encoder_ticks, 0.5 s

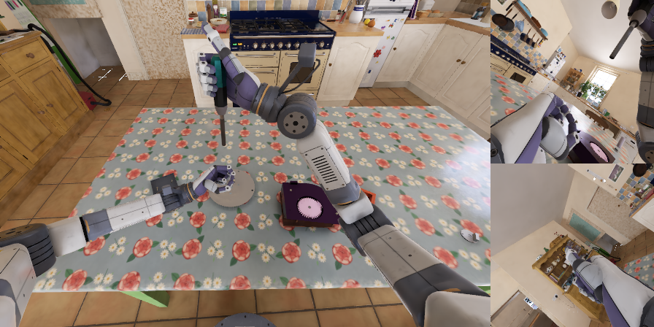R joints 46 12 -34 114 65 -35 78, 485 107 1259, -28 94 17, 95 25 19, 0, tips 67 94 79, 22 42 73, 5 38 69, -11 35 67, -27 38 68. L joints 44 44 -80 88 24 38 100, 507 32 904, -21 -97 -7, -90 22 -38, 0, tips 18 -41 106, 19 -53 107, 7 -45 63, -10 -43 56, -22 -42 51. Torso joints 679. Base. Camera 130 0 1390, 68 0 -73, 0 -100 0
2575,2188,1663,3345,2792,1655,2935,0,67,94,79,22,42,73,5,38,69,-11,35,67,-27,38,68,2553,2551,1137,3050,2320,2486,3189,0,18,-41,106,19,-53,107,7,-45,63,-10,-43,56,-22,-42,51,679,0,0,2048

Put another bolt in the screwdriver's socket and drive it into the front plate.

2577,2189,1663,3346,2792,1653,2936,0,64,96,79,22,42,70,5,39,64,-12,37,63,-27,39,64,2504,2575,1191,3136,2482,2362,3284,0,18,-47,102,20,-47,104,7,-45,63,-10,-43,56,-21,-41,51,679,0,0,2048
